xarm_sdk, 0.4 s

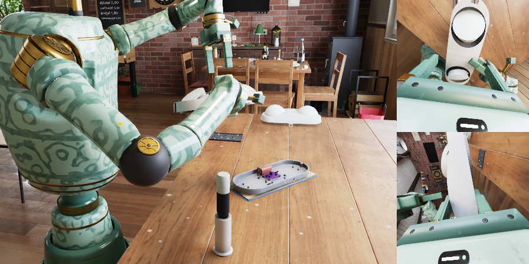R 468 20 314, 4 97 -25, 11 -25 -96, 50. L 459 83 396, 10 -24 -97, 38 -89 26, 110. Base. Camera 374 -967 542, 2 95 -32, 100 -2 -2
right.set_servo_cartesian([467.5, 19.9, 313.8, -104.7, -6.6, -0.4])
right.set_gripper_position(387)
left.set_servo_cartesian([459.0, 82.8, 396.2, 165.1, 0.0, 23.3])
left.set_gripper_position(850)
base.move(0.0, 0.0, 0.0)

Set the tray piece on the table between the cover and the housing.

right.set_servo_cartesian([467.5, 19.8, 314.5, -104.4, -6.6, -0.4])
right.set_gripper_position(310)
left.set_servo_cartesian([465.9, 72.1, 350.7, 164.4, 0.2, 23.8])
